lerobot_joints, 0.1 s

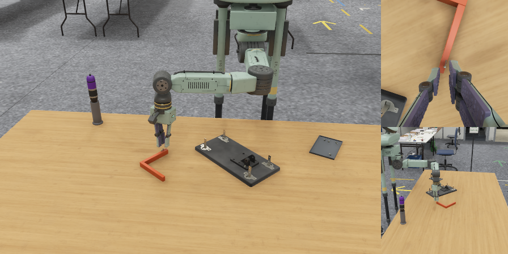R joints -8 90 87 89 -88 -92 122, 690 -337 56, 4 -2 -100, -39 -92 0, 15. Torso joints 621. Base. Camera 1839 -107 788, -86 -9 -50, -10 99 -1
{"j1.pos": -8.2, "j2.pos": 90.2, "j3.pos": 87.0, "j4.pos": 88.9, "j5.pos": -88.1, "j6.pos": -91.7, "j7.pos": 122.3, "grip.pos": 13, "t1.pos": 620.7, "forward.pos": 0.0, "left.pos": 0.0, "turn_left.pos": 0.0}

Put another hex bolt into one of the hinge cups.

{"j1.pos": -13.7, "j2.pos": 90.3, "j3.pos": 87.3, "j4.pos": 101.0, "j5.pos": -79.1, "j6.pos": -85.4, "j7.pos": 116.7, "grip.pos": 14, "t1.pos": 620.6, "forward.pos": 0.0, "left.pos": -0.1, "turn_left.pos": 0.0}
